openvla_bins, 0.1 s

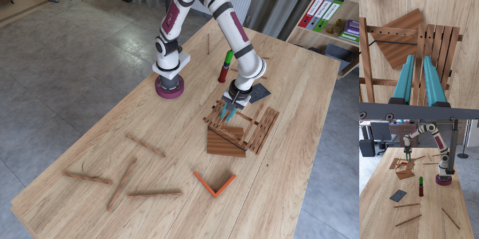R 185 -11 632, -5 54 84, -80 -52 29, 17. Camera 725, 0 -50 -87

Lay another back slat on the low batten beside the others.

130 126 125 127 127 126 80
